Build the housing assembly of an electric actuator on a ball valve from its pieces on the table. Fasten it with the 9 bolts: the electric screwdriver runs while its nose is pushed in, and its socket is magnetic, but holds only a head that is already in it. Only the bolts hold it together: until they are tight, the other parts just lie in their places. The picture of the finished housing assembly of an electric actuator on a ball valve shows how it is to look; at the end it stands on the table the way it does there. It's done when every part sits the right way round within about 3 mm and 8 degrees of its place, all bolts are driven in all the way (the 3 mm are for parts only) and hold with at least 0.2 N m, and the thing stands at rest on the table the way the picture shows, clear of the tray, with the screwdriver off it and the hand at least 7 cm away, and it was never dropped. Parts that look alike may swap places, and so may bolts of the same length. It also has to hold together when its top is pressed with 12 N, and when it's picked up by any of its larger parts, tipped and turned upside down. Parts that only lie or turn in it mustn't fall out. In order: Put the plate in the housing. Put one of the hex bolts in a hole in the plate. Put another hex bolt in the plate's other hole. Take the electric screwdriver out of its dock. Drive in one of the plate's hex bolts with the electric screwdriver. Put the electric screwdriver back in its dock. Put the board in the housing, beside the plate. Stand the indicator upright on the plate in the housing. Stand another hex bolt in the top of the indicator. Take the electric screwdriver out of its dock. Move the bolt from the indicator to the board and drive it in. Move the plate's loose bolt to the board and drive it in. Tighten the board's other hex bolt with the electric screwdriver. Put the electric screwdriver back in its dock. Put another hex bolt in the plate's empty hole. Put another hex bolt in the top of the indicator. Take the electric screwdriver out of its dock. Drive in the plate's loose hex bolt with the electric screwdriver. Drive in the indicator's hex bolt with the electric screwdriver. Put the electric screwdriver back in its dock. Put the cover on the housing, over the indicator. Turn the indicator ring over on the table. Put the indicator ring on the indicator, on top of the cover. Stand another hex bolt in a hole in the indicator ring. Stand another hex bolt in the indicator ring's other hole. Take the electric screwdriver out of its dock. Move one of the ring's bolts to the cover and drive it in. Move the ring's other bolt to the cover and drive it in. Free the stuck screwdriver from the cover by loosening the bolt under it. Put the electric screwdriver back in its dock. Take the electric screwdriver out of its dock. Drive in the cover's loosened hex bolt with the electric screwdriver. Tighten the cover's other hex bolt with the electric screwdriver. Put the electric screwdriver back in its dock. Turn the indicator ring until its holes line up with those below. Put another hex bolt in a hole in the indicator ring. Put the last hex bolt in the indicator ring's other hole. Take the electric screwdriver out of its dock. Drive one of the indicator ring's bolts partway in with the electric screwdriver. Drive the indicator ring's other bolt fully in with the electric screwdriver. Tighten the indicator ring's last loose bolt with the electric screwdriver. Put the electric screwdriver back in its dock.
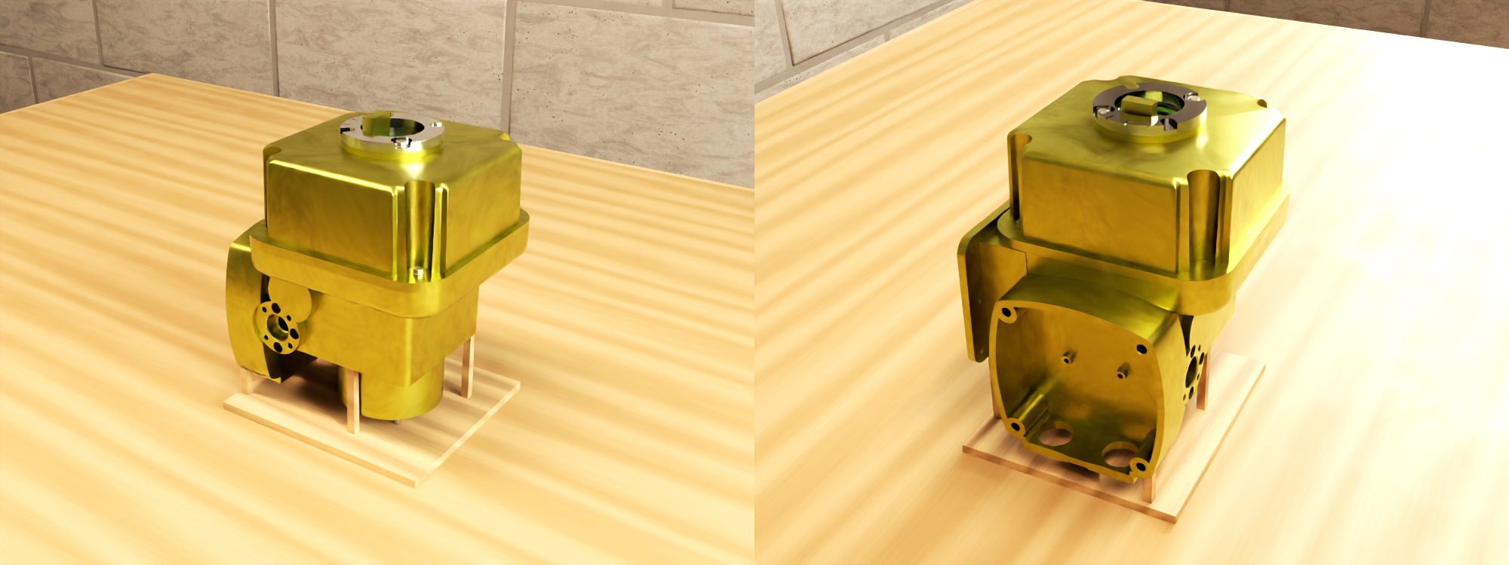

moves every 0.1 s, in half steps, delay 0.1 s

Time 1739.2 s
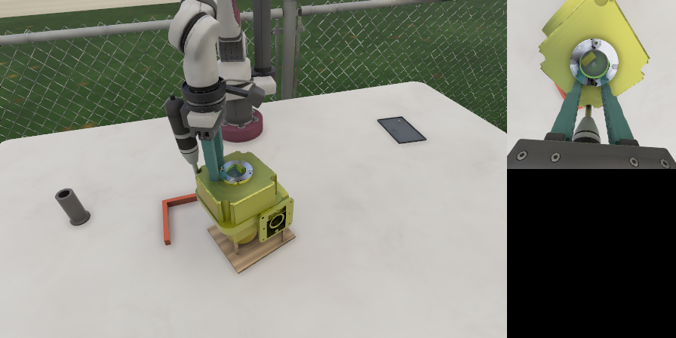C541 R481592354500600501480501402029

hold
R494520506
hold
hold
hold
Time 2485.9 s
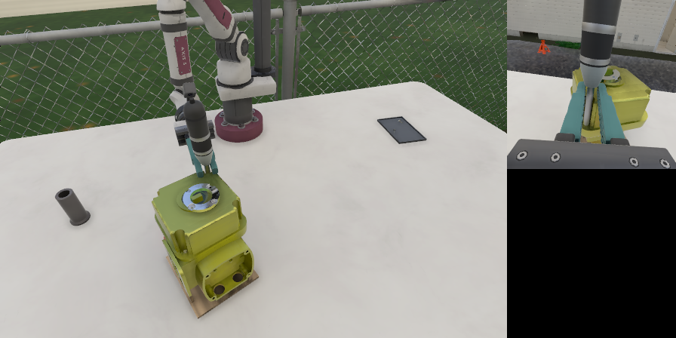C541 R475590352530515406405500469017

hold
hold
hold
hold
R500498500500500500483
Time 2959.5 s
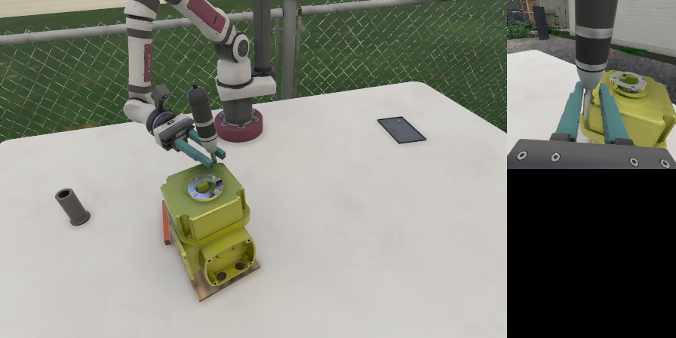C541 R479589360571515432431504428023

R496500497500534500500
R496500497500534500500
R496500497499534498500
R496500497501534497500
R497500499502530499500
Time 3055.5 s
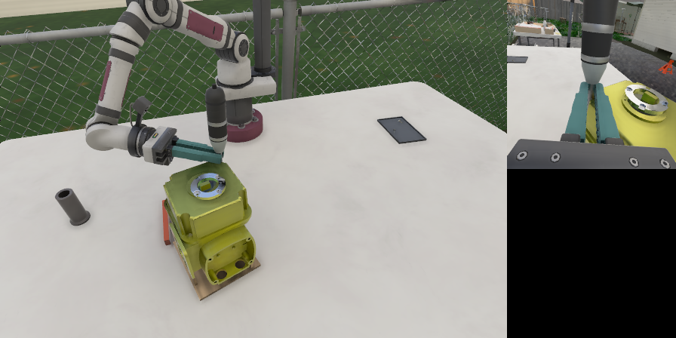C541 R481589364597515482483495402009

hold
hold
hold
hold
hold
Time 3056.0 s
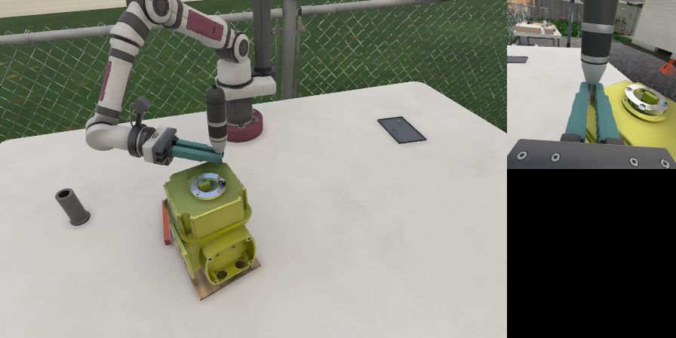C541 R481589364597515482483495402009

hold
hold
hold
hold
hold
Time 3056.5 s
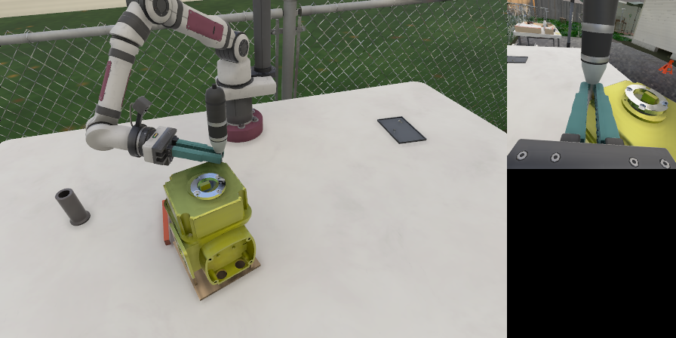C541 R481589364597515482483495402009

hold
hold
hold
hold
hold
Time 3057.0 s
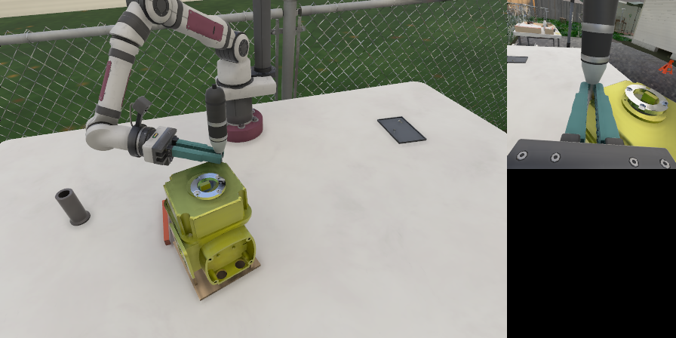C541 R481589364597515482483495402009

hold
hold
hold
hold
hold
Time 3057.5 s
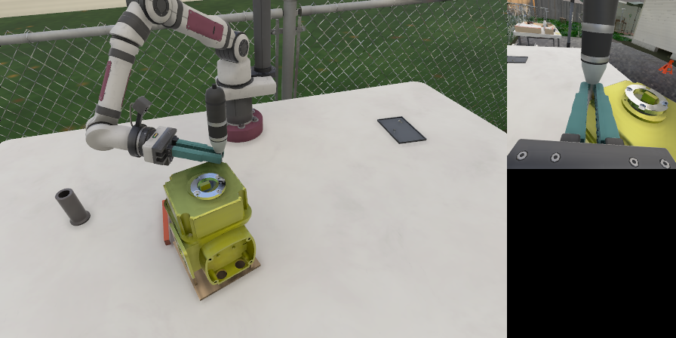C541 R481589364597515482483495402009

hold
hold
hold
hold
R500498500
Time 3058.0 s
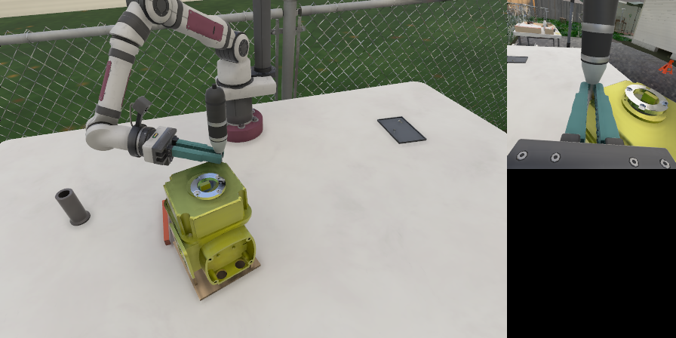C541 R481589364597515482483495402009

R500496500
hold
R500496500
hold
hold
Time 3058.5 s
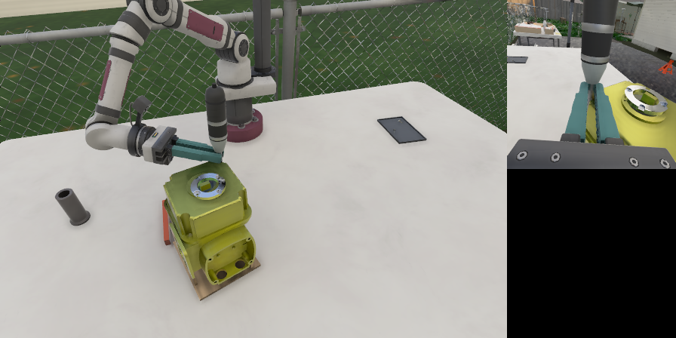C541 R481589364597515482483495402009

hold
hold
hold
hold
hold
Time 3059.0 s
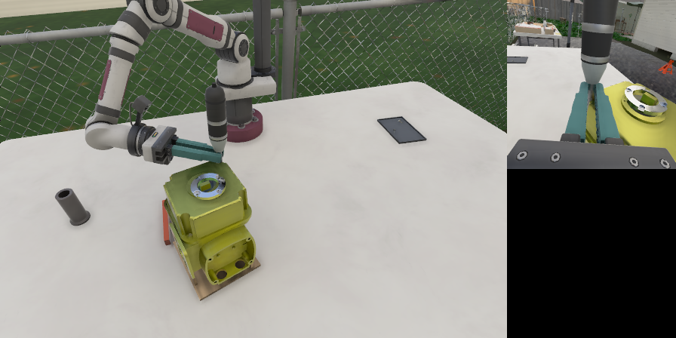C541 R481589364597515482483495402009

hold
hold
hold
R500498500
R500496500
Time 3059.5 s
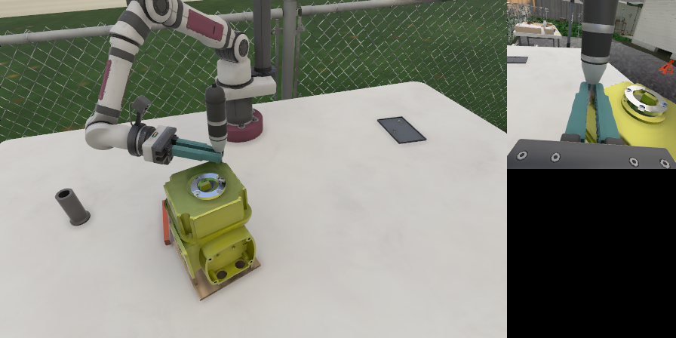C541 R481589364597515482483495402009

hold
hold
hold
hold
hold
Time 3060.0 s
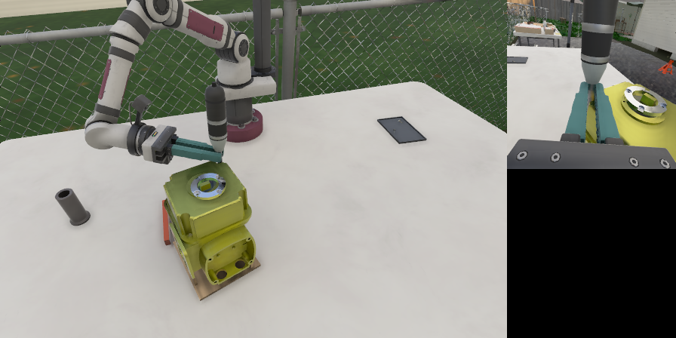C541 R481589364597515482483495402009

hold
hold
hold
hold
hold
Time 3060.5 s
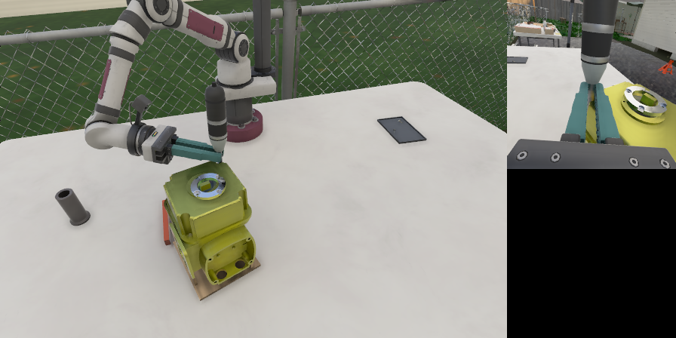C541 R481589364597515482483495402009

hold
hold
R500496500
hold
R500496500
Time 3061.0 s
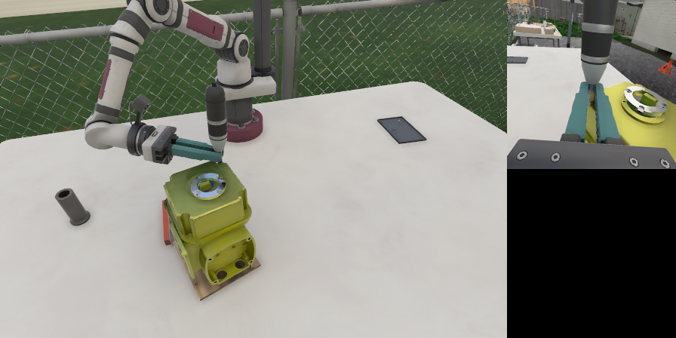C541 R481588364597515482483495402009

hold
hold
hold
hold
hold
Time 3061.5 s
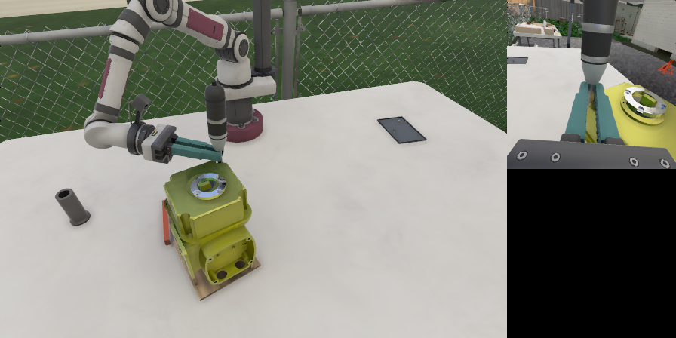C541 R481588364597515482483495402009

hold
hold
hold
hold
hold
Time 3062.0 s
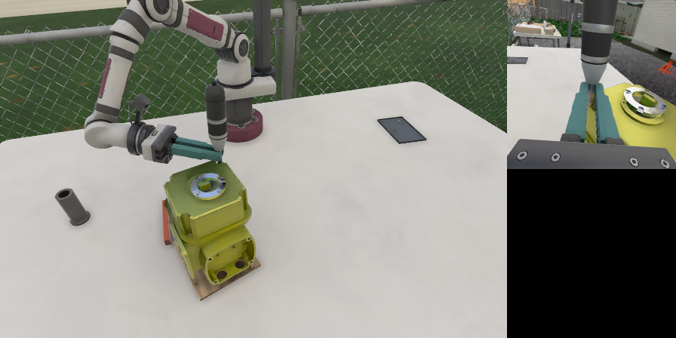C541 R481588364597515482483495402009

hold
R501496502
R501494502
R501494502
hold
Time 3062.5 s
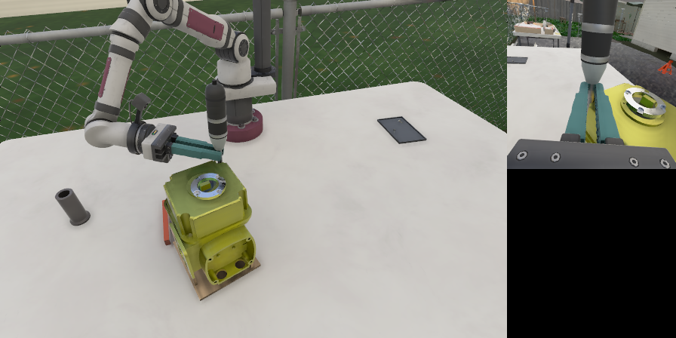C541 R481588364597515482483495402009

hold
hold
hold
hold
hold
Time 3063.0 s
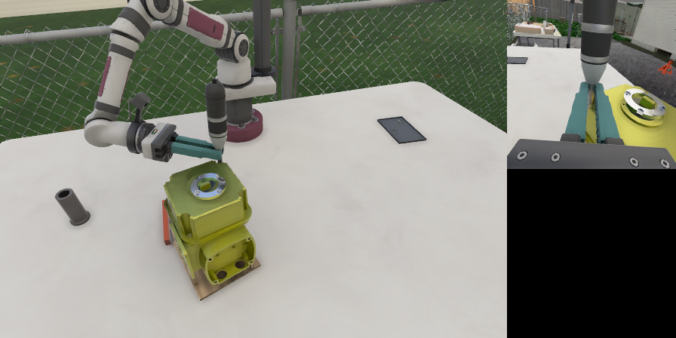C541 R481587364597515482483495402009

hold
hold
hold
hold
R500498500
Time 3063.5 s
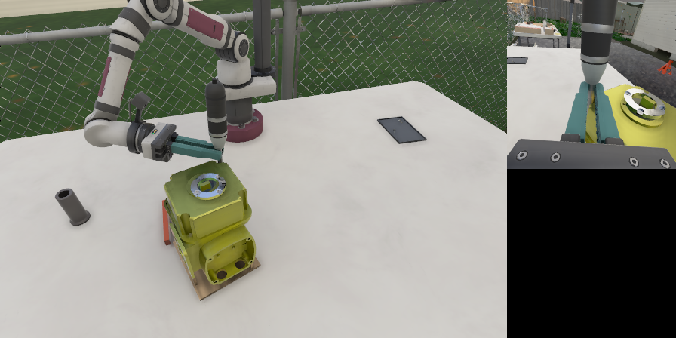C541 R481587364597515482483495402009

R500496500
R501494502
R501494502
hold
hold
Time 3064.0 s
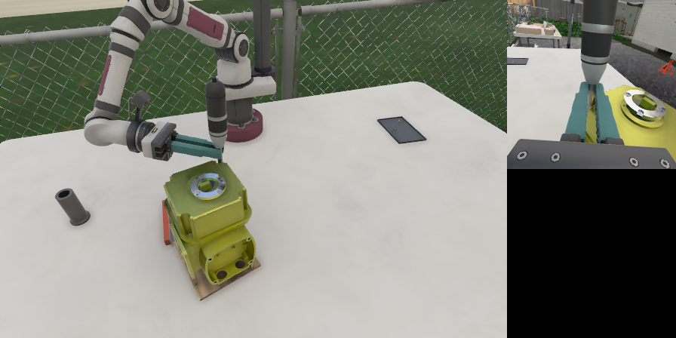C541 R482587364597515482483496402009

hold
hold
hold
hold
hold
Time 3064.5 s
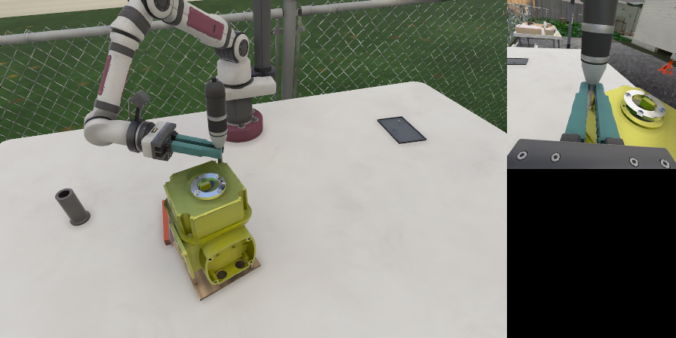C541 R482587364597515483483495402009

hold
hold
hold
hold
hold
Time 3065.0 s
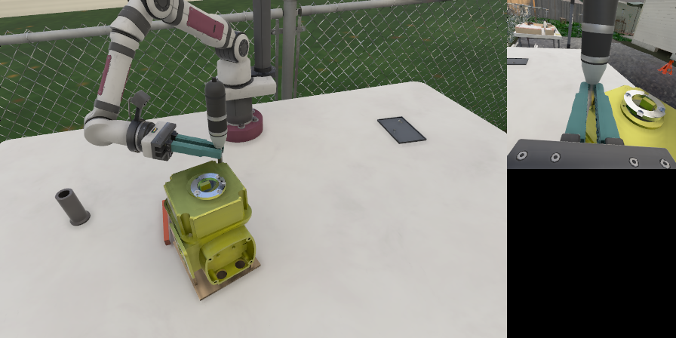C541 R482587364597515482483495402009

hold
hold
hold
hold
hold
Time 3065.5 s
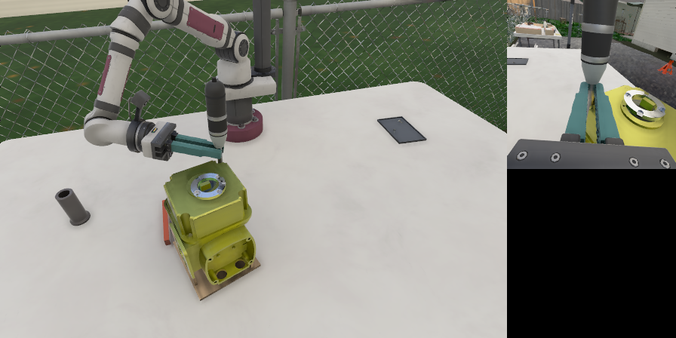C541 R482587364597515482483495402009

hold
hold
hold
hold
hold
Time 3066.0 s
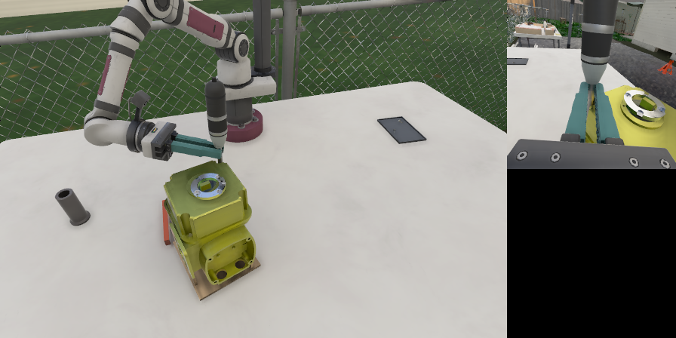C541 R482587364597515482483495402009

hold
hold
hold
hold
hold
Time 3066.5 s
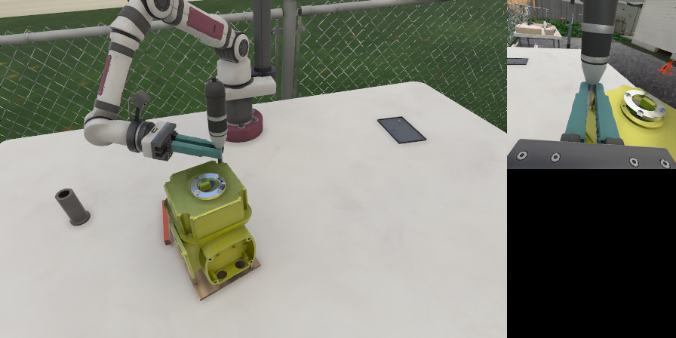C541 R482587364597515482483495402009

hold
hold
hold
hold
hold
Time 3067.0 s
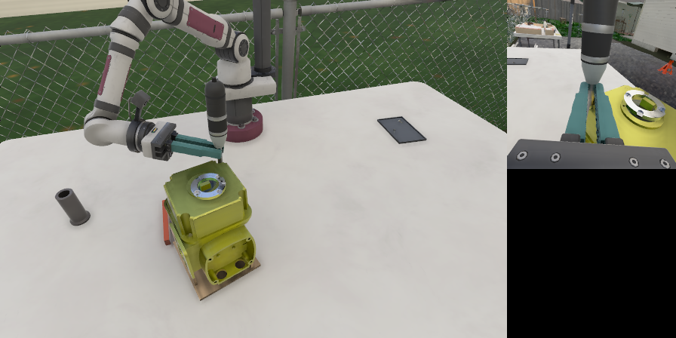C541 R482587364597515482483495402009

hold
hold
hold
hold
hold
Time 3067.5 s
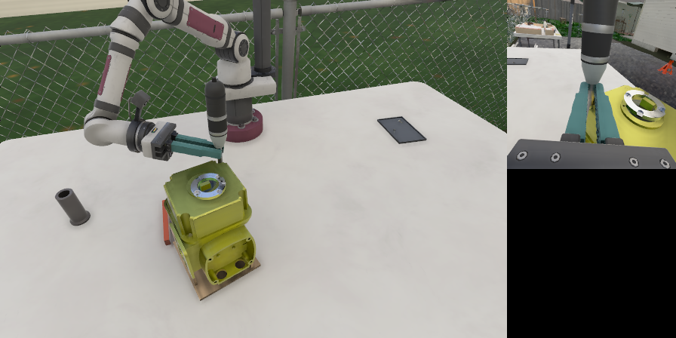C541 R482587364597515482483495402009

hold
hold
hold
hold
hold
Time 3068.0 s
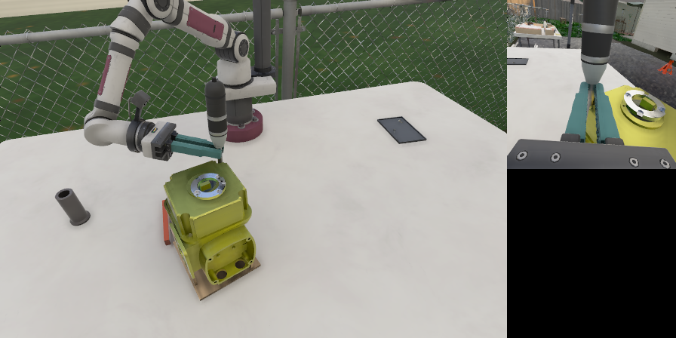C541 R482587364597515482483495402009

hold
hold
hold
hold
hold
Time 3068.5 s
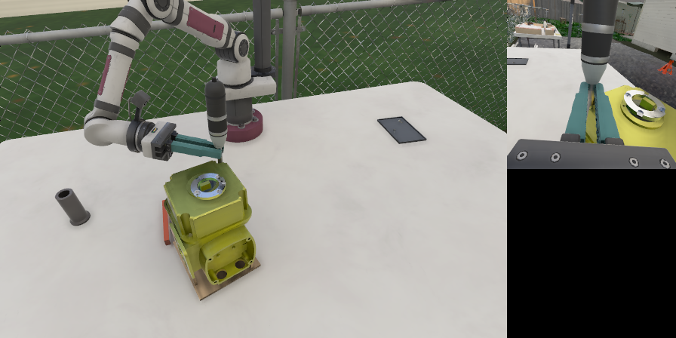C541 R482587364597515482483495402009

hold
hold
hold
hold
hold
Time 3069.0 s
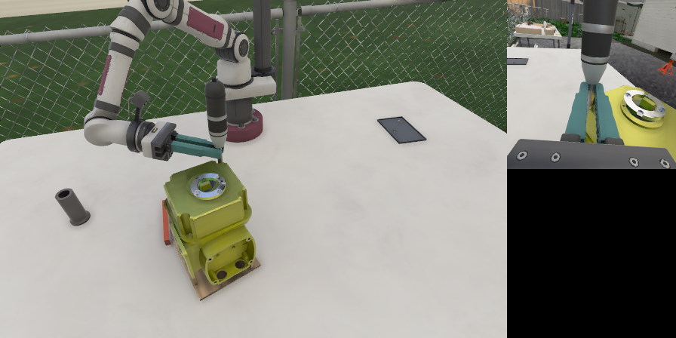C541 R482587364597515482483495402009

R500496500
hold
R500494500
R500492500
R500490500
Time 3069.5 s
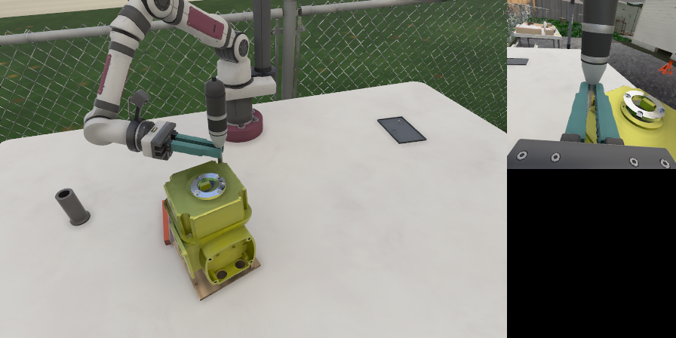C541 R482586364597515482483495402009

R500490500
R501488502
R502486504
R502484504
R502482504
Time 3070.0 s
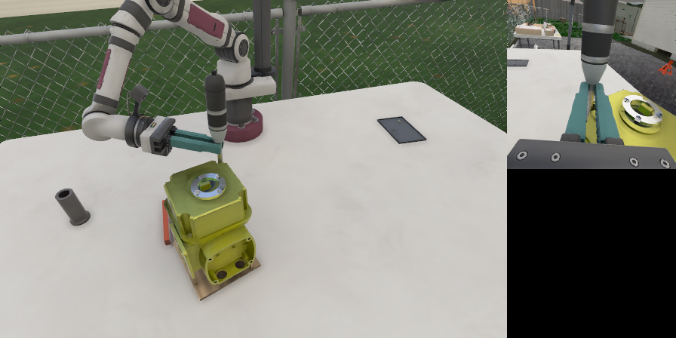C541 R482583365597515482483495402009

R500480504
R500480504
R502482504
R502482504
R500482504
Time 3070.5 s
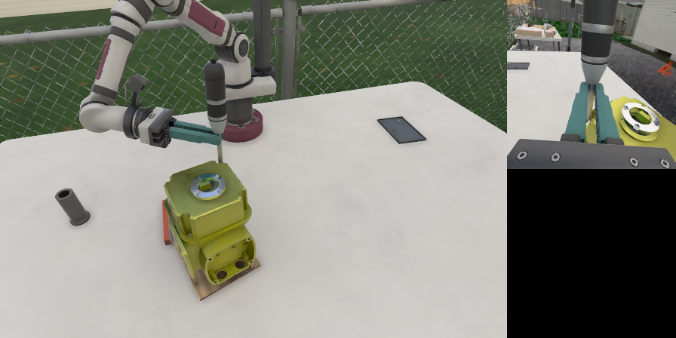C541 R482578365597515482483495402009

R500482504
R502480504
R502478504
R502480504
R501484502
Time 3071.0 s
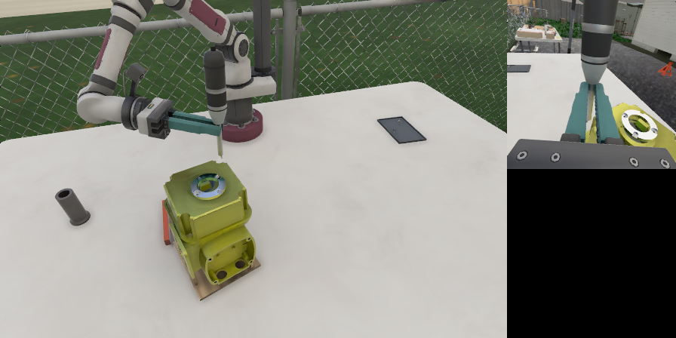C541 R482574367597515482483495402009

R501486502
R501490502
R501492502
hold
hold
